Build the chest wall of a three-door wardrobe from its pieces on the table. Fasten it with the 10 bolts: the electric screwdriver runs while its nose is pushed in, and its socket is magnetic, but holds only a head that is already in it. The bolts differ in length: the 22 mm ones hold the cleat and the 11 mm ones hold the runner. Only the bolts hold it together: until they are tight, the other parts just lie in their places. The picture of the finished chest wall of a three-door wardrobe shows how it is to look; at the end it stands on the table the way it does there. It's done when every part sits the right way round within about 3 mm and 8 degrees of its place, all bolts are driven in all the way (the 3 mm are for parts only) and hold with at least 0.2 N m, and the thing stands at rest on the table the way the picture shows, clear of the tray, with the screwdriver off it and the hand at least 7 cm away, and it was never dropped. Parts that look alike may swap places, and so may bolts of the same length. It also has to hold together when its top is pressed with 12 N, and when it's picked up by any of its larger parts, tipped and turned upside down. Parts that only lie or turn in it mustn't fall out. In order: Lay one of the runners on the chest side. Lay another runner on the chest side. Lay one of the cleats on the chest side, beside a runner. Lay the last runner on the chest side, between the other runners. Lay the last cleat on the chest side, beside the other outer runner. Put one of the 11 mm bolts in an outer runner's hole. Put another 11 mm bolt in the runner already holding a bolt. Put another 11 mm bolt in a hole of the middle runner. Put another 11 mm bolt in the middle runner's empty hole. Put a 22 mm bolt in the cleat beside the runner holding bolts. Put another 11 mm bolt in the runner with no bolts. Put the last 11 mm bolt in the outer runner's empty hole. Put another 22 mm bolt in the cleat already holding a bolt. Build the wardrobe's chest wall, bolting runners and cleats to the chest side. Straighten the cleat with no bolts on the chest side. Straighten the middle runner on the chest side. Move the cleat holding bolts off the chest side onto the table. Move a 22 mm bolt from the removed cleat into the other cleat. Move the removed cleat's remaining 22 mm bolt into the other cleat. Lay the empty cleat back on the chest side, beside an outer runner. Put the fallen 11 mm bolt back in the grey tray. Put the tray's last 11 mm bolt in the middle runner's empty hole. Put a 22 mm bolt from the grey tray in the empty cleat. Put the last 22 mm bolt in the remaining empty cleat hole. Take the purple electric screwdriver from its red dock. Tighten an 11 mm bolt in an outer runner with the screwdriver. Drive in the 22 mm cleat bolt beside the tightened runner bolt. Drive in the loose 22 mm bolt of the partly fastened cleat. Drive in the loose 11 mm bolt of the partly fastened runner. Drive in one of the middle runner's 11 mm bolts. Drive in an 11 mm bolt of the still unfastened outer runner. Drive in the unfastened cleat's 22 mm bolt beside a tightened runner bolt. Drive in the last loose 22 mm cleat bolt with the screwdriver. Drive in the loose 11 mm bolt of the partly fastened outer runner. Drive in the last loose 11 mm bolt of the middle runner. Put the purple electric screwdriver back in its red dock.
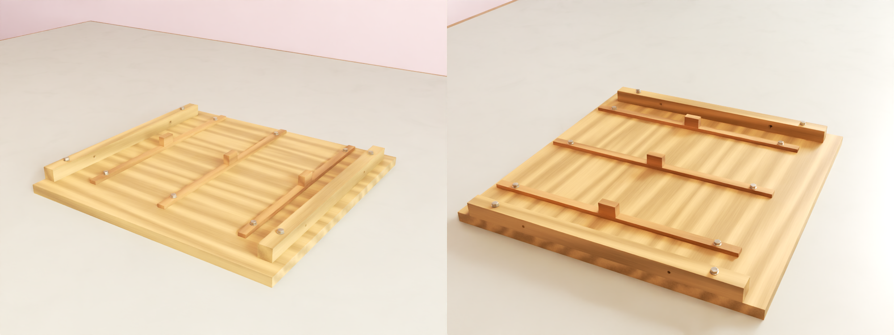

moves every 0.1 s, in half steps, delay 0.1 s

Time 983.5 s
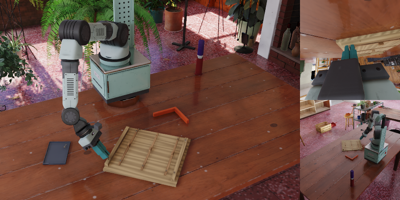C532 R458755541560578483527500596006e427637588

R500504500
R500504500
R500504500
R500506500500500500500
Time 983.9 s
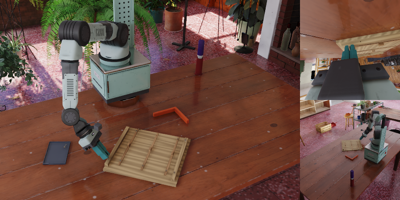C532 R458756541560578483527500596006e427637588

R500504500
hold
hold
hold
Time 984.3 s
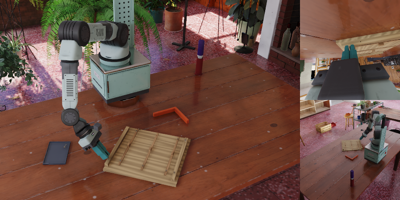C532 R458756541560578483527500596006e427638588

hold
hold
hold
hold
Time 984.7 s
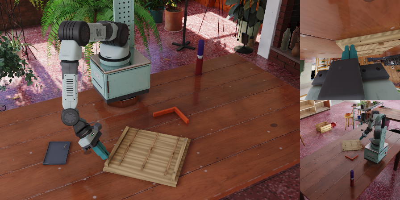C532 R458756541560578483527500596006e427638588

hold
hold
hold
hold
